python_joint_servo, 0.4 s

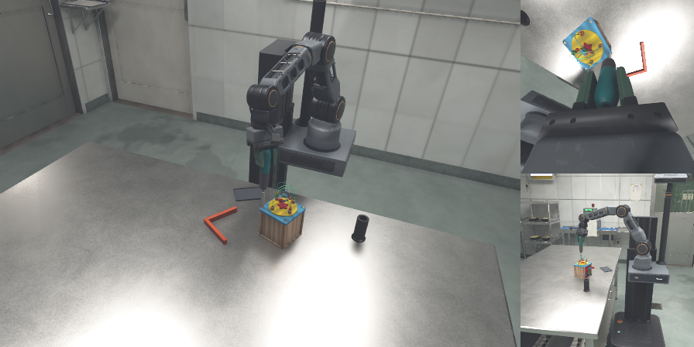R joints 103 26 82 12 66 116, -23 -518 295, 16 -15 -98, -68 -74 1, 30. Torso joints 480. Base. Camera 270 -1441 872, -27 80 -54, 94 35 5
arm.servo_j([1.793, 0.459, 1.428, 0.206, 1.153, 2.018])
arm.gripper.move(0.030)
torso.move(0.480)
base.move(0.000, 0.000, 0.000)

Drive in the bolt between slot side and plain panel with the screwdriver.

arm.servo_j([1.794, 0.457, 1.448, 0.208, 1.135, 2.013])
arm.gripper.move(0.000)
